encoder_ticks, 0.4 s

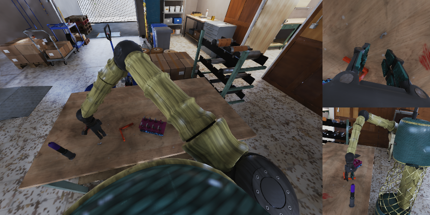R joints 108 -8 40 85 123 43 -44, 704 191 873, -1 0 -100, 91 41 -1, 44. Torso joints 767. Base. Head -27 47. Camera 121 -35 1615, 61 -31 -73, -45 -89 0
3271,1952,2503,3016,3444,2541,1552,44,767,0,0,2048,1741,2582

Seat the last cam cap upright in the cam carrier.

3255,1938,2508,2986,3443,2548,1551,44,767,0,0,2048,1741,2582
